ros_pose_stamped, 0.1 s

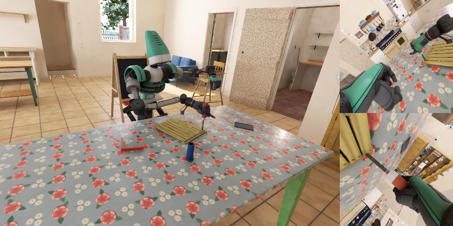R 707 -62 924, 93 -35 -15, 31 92 -23, 0, tips 33 78 94, 29 110 121, 6 34 70, -9 30 66, -21 28 65. L 550 240 1008, 22 -14 -96, -79 55 -26, 3, tips 18 -34 107, 18 -60 108, 6 -43 74, -10 -40 66, -21 -39 59. Base. Camera 1311 -1151 1424, -61 69 -38, 73 68 6
right_pose: {position: {x: 0.7070, y: -0.0623, z: 0.9241}, orientation: {x: 0.046, y: 0.756, z: -0.191, w: 0.625}}
right_gripper: {position: 0.0000}
right_thumb: {thumb_x: 0.0327, thumb_y: 0.0781, thumb_z: 0.0939}
right_index: {index_x: 0.0291, index_y: 0.1101, index_z: 0.1214}
right_middle: {middle_x: 0.0056, middle_y: 0.0343, middle_z: 0.0702}
right_ring: {ring_x: -0.0090, ring_y: 0.0302, ring_z: 0.0658}
right_little: {little_x: -0.0214, little_y: 0.0285, little_z: 0.0653}
left_pose: {position: {x: 0.5505, y: 0.2404, z: 1.0083}, orientation: {x: -0.459, y: 0.879, z: -0.116, w: 0.064}}
left_gripper: {position: 0.0031}
left_thumb: {thumb_x: 0.0177, thumb_y: -0.0336, thumb_z: 0.1067}
left_index: {index_x: 0.0184, index_y: -0.0603, index_z: 0.1076}
left_middle: {middle_x: 0.0063, middle_y: -0.0432, middle_z: 0.0740}
left_ring: {ring_x: -0.0100, ring_y: -0.0401, ring_z: 0.0662}
left_little: {little_x: -0.0212, little_y: -0.0391, little_z: 0.0593}
base: {forward: 0.0000, left: 0.0000, turn_left: 0.000}

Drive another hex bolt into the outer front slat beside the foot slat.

right_pose: {position: {x: 0.7071, y: -0.0623, z: 0.9183}, orientation: {x: 0.044, y: 0.756, z: -0.193, w: 0.624}}
right_thumb: {thumb_x: 0.0327, thumb_y: 0.0781, thumb_z: 0.0949}
right_index: {index_x: 0.0284, index_y: 0.1099, index_z: 0.1219}
right_middle: {middle_x: 0.0052, middle_y: 0.0459, middle_z: 0.0579}
right_ring: {ring_x: -0.0109, ring_y: 0.0432, ring_z: 0.0519}
right_little: {little_x: -0.0229, little_y: 0.0407, little_z: 0.0463}
left_pose: {position: {x: 0.5514, y: 0.2404, z: 1.0083}, orientation: {x: -0.459, y: 0.879, z: -0.116, w: 0.064}}
left_gripper: {position: 0.0027}
left_thumb: {thumb_x: 0.0178, thumb_y: -0.0336, thumb_z: 0.1067}
left_index: {index_x: 0.0183, index_y: -0.0596, index_z: 0.1075}
left_middle: {middle_x: 0.0062, middle_y: -0.0436, middle_z: 0.0738}
left_ring: {ring_x: -0.0100, ring_y: -0.0401, ring_z: 0.0663}
left_little: {little_x: -0.0212, little_y: -0.0391, little_z: 0.0594}
base: {forward: 0.0000, left: -0.0001, turn_left: 0.000}
